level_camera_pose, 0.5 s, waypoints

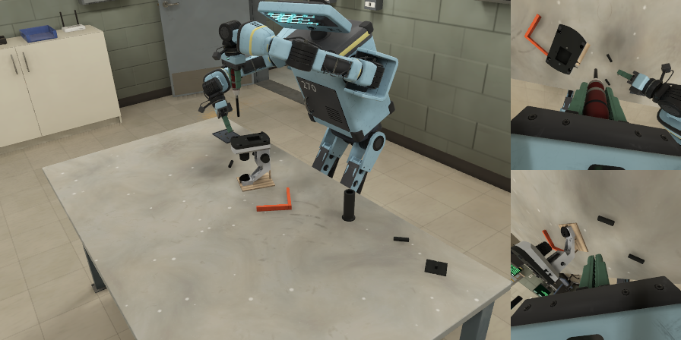R -166 832 1916, 32 80 -50, -15 57 81, 2. L -115 587 1806, 0 100 0, -55 0 84, 31. Base. Camera 983, -3 48 88, 100 6 0
R459708729532580450485557581002 L471647701500600500445500584031 B500500500

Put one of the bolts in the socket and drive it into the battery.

R464700715546551427554549568000 L471647701500600500445500584021
